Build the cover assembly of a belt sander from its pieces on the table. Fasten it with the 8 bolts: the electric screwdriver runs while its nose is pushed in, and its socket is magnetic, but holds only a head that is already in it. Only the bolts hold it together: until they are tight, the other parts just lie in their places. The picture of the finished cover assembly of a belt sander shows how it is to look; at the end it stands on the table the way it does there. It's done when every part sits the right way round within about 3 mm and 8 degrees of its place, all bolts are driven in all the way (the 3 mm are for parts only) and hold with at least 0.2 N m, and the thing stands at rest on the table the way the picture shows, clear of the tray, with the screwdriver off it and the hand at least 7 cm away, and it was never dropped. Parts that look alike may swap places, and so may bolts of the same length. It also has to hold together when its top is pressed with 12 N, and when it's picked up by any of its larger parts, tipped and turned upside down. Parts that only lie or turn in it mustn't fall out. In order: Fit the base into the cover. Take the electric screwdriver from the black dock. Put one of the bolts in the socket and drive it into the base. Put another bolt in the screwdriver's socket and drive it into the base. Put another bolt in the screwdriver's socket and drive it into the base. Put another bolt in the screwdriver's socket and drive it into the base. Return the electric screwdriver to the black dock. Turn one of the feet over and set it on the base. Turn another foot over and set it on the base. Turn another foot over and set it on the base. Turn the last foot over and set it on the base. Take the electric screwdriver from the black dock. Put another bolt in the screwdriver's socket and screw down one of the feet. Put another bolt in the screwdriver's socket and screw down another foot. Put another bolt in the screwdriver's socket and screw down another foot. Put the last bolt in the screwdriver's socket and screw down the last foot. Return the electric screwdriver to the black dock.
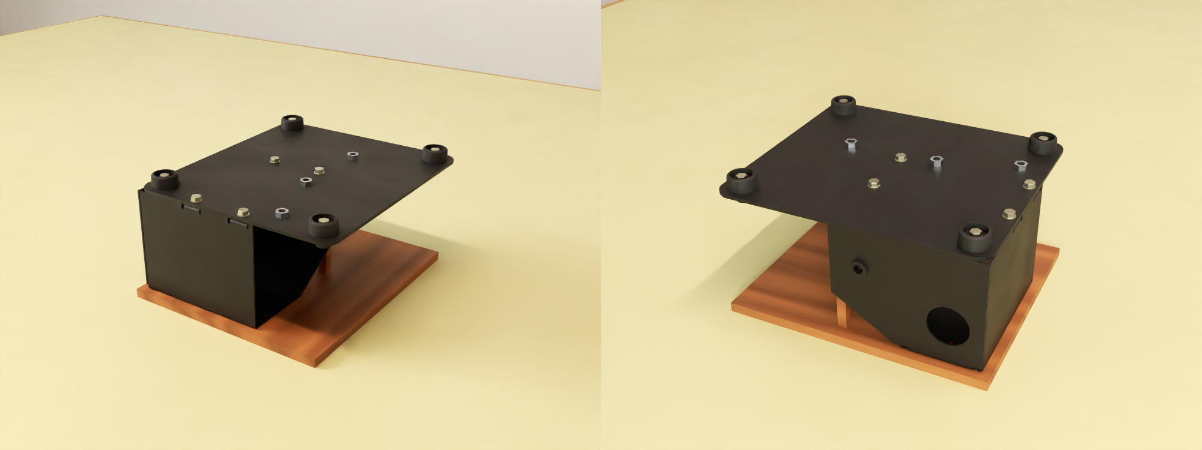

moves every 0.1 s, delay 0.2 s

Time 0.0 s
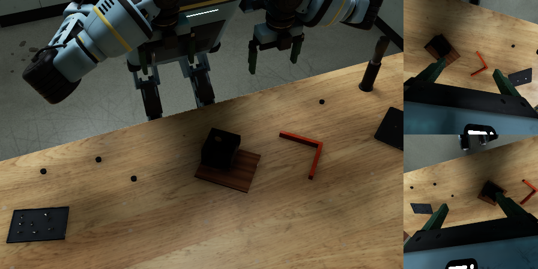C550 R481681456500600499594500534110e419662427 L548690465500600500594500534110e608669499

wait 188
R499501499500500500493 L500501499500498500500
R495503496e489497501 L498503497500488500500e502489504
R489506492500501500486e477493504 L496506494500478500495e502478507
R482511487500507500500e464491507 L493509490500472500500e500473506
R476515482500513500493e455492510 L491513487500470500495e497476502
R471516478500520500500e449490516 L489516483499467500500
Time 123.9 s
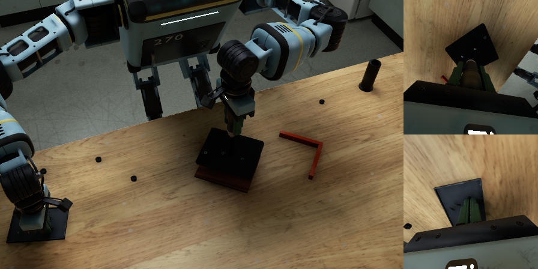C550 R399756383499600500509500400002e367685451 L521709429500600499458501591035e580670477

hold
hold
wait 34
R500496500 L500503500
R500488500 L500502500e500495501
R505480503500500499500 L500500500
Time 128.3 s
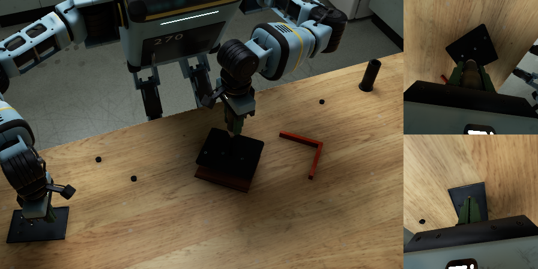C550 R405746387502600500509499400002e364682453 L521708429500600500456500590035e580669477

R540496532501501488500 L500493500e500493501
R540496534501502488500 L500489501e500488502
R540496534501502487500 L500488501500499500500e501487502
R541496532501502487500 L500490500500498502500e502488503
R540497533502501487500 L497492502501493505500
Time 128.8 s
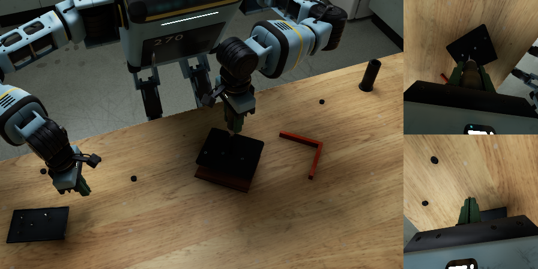C550 R427741404521598499506498400002e360681458 L521706429501600500454501589035e580666477

R540493531501501487500 L490487504500486509500
R539496532501501487500 L483493508501481512500
R540495532501502487500 L478494511503478514500
R539495531501502488500 L474498514505477516500
R538497530501501489500e506504492 L472503515506476517500
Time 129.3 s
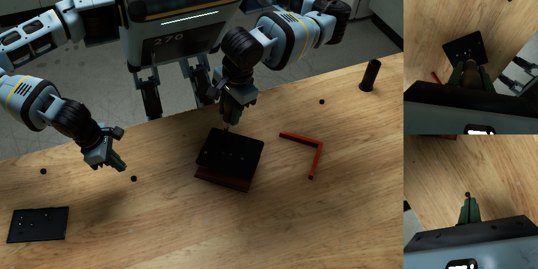C550 R449739421544590499503498400002e358682460 L517701431488599500438493579035e582664479

R536500527501500489500 L476511512508475517500
R531502522501501490500 L482519506509476517500
R523505514501501493500 L485520501510477516500
R515509507501500497500 L486518500511479516500
R508507502 L486513500511481515500
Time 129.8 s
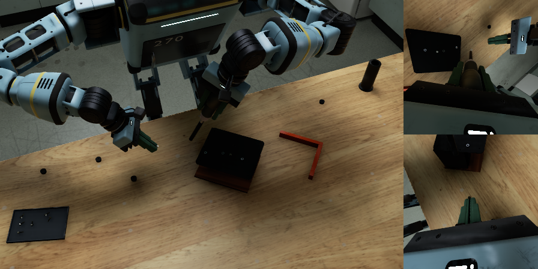C550 R468737435560580499501499400002e361686456 L505704438461592500418465545035e588675481

L488509500511484513500
R500501500 L491507500509488510500
L493506500505494506500
L496504500502498502500
L498501500
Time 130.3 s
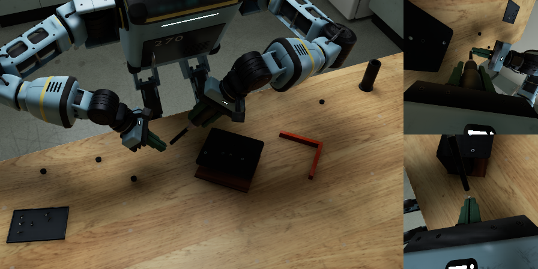C550 R474740438564577500500500400002e364688454 L497713438437578500422437503035e591687483

hold
hold
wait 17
L500500500
L499501500
L498502499
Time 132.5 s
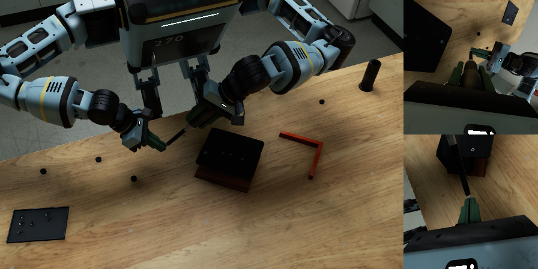C550 R474740438564577500500500400002e364688454 L496714438436577501423436500035e591688483

L498502499
L498502500498502500500
L499502500491510500500
L499502500485518500500
L499501500482521500500
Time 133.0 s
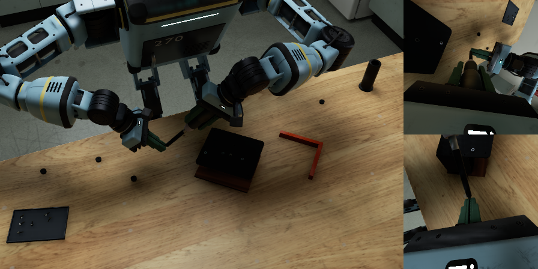C550 R474740438564577500500500400002e364688454 L495715438436577500423436502035e590689483

R500499500500500499500 L498501500482521500500
L498500500483521500500
L499500500482521500500
L499500501482521500500
L500500501482521500500
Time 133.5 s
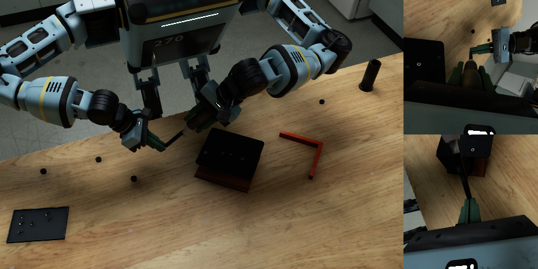C550 R473740438564577500500500400002e364688454 L494715438436577501434444549035e589692483

L500501501483521500500
L499501500483521500500
L499501500483521500500
L499501500483521500500
L499501500482521500500
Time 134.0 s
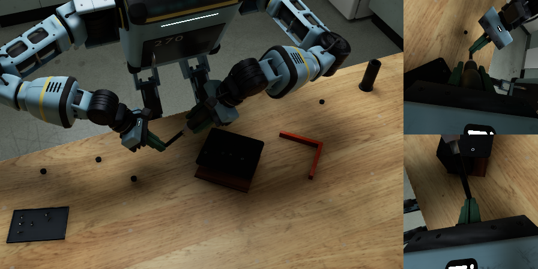C550 R473740438564577500500500400001e364688454 L494716438436576500461467586035e589694483

L499501500482521499500
L499501500483521499500
L499501500483521500500
L500501500482521500500
L500500500482521500500
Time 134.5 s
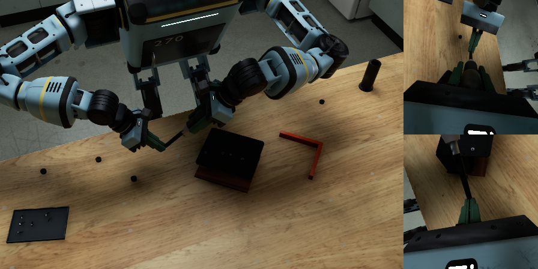C550 R473740438564577500500500400001e364688454 L494716438436577500499499600035e588696483

L499500500483521500500
L499501500485518499500
L499501500491510500500
hold
hold
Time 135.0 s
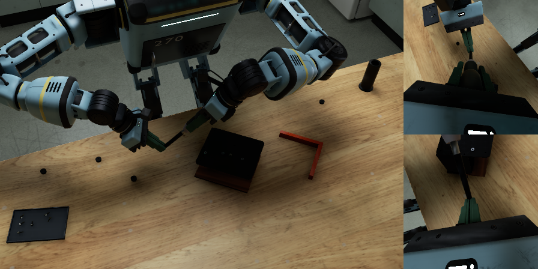C550 R473740438564577500500500400001e364688454 L494716438436577500536530588035e587697483

hold
Le494510499
hold
hold
hold
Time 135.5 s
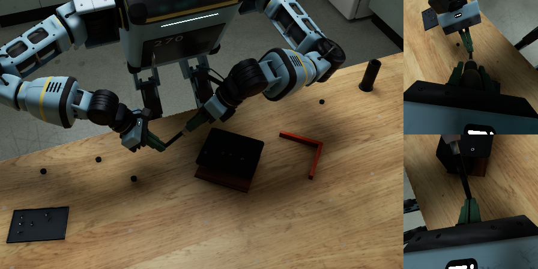C550 R473740438564577500500500400002e364688454 L494716438436576500539532586035e587699483

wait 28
R501499501500500500515
R501499501500500500510 L500500500
R499498500 L501498500
R494494499 L503496501
R486490497498498501500 L506493500501499498500
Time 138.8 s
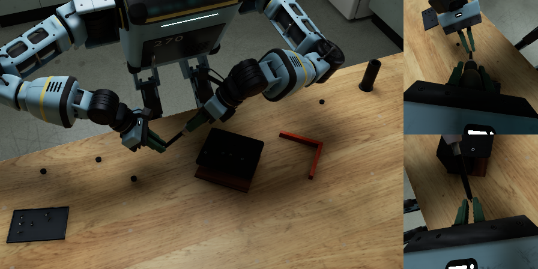C550 R474740438564577500500500400012e364688454 L494716438436576500539532586035e586700483

R475490490495494504500 L510490500505495494500
R466493482492489507500 L514488500508489491500
R460498475490486510500 L518487500511485487500
R458501471489484511503 L523485499512481484500
R457504469489482512500 L526482500512478483500
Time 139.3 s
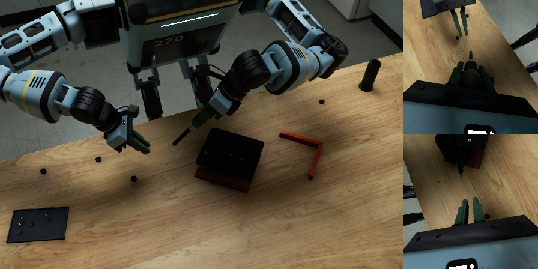C550 R461736432558582500512491401012e359684460 L499712438444583500531521593035e587695482

R458506469489480512500 L528482501511477482500
R458507468490479513496 L529483500509476481500
R457507467490478513495 L528484500507476481500
R458507467491477514500 L527487500505476482500e499464502
R459507468493478514500e505497492 L524492501504478484500e500466504
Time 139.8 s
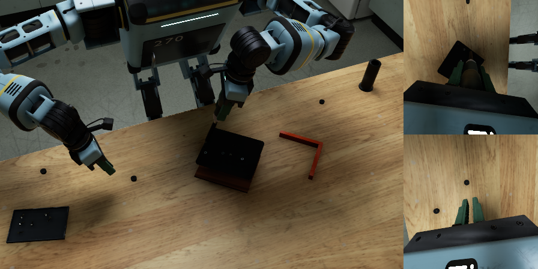C550 R437739416537593500550480415009e356682463 L514703437476597500491497600035e587677480

R458506468494478513500 L518500501502482487500
R458506468494478513500 L511506500501487491500e497486501
R458509469496479512500 L504509500500493495500
R460510469497480511500 L501505500
R464514473498482511500 L500502500
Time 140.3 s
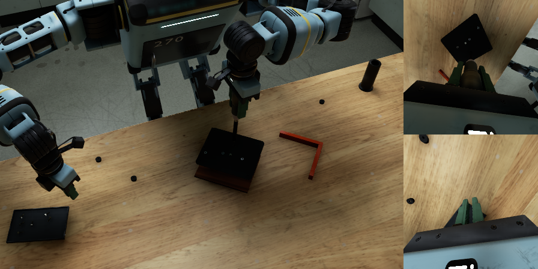C550 R416742400516599500581487443009e358682460 L524702437499600501460499591035e586663481

R472518479499486509500
R484519487499492505500e506501494 L500500500
R494517495
R499509499
hold
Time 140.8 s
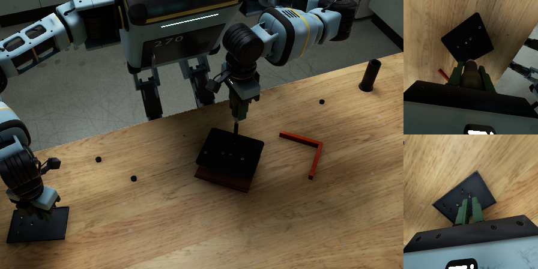C550 R399750388499600501595501468009e362684455 L524703437500600500458500591035e586663481

R500500500
hold
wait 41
R500501500
R500503501500501500500
R500504501500502500500
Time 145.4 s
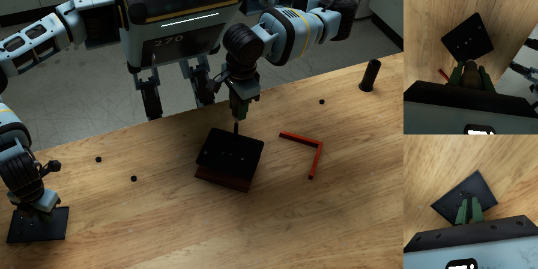C550 R399752388499600500595501468009e362684455 L524704437500600500458500591035e586663481

R500504500500503500500
R500505500
R500505500500501500500
R500504500
R500504500
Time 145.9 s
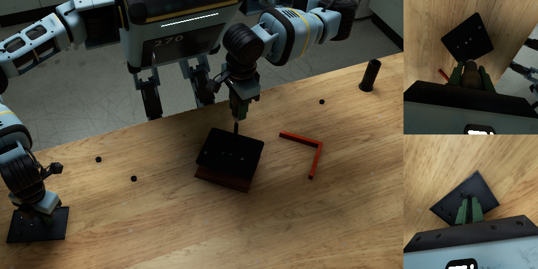C550 R398754388499600500594501465009e363685455 L524704437500600500458500591035e586663481

R500504500
R500504500
R500500500
hold
hold
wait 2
